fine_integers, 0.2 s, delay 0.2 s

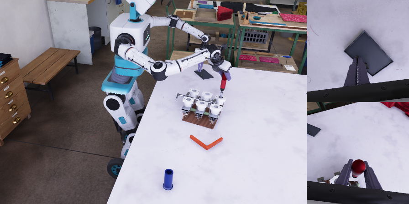R 667 -182 269, 39 47 -79, 76 -64 0, 34. L 509 347 38, -7 -14 -99, 100 -6 -6, 4. Base. Camera 501 -1699 1041, -15 82 -55, 98 19 2
66697,-18231,26944,-24804,-11513,-8509,3416,50850,34687,3751,22393,21137,-2306,356,0,0,0

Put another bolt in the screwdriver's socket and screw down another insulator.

65998,-16930,32046,-24731,-11606,-8507,22,51020,31691,6243,23852,17085,-2332,4,-1,-3,2
